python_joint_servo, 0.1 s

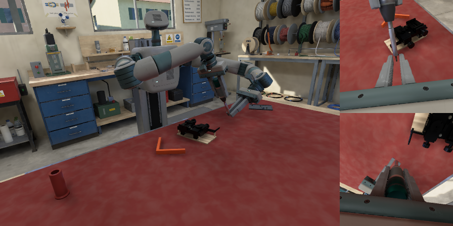R joints 89 25 -74 99 -86 81 -33, 613 18 215, 7 41 -91, -94 -27 -19, 34. L joints 72 42 -77 88 -53 62 -69, 623 78 102, -15 -82 -56, -98 18 0, 17. Torso joints 603. Base. Camera 1245 -705 481, -79 51 -35, 57 82 -7
right.servo_j([1.554, 0.439, -1.289, 1.734, -1.497, 1.411, -0.584])
right.gripper.move(0.034)
left.servo_j([1.250, 0.731, -1.344, 1.538, -0.922, 1.078, -1.207])
left.gripper.move(0.017)
torso.move(0.603)
base.move(0.000, 0.000, 0.000)

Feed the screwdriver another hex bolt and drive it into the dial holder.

right.servo_j([1.562, 0.443, -1.283, 1.734, -1.488, 1.418, -0.587])
right.gripper.move(0.000)
left.servo_j([1.254, 0.741, -1.339, 1.537, -0.915, 1.090, -1.210])
